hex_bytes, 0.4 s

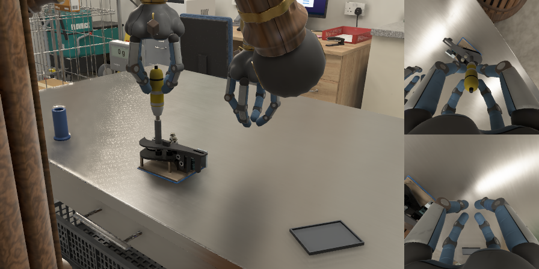R 131 381 1061, 0 100 -1, 88 0 -47, 28, tips 0 -24 179, 23 0 179, 0 23 179, -24 0 179. L -103 266 970, 0 100 0, -64 0 -76, 39, tips 0 29 179, 29 0 179, 0 -30 179, -29 0 179. Base. Camera 488, 0 37 93, 100 -1 0

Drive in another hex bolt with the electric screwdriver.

800800800800800800DC0800800800800800800800800800800800800800800800800800800EDB8007B18007B6800802800845802849800802800800800
